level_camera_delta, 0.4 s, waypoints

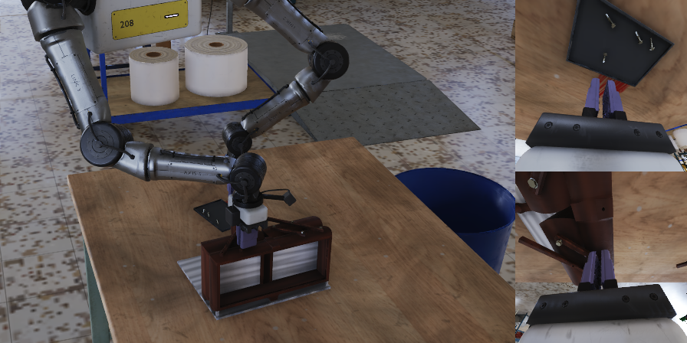R -2 991 1554, 0 100 0, 49 0 -87, 6. L -35 1111 1986, 0 100 0, -76 0 65, 10. Base. Camera 1174, 1 46 89, 100 -2 0

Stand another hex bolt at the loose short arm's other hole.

R501498499499499499494 L500500499 B500500500
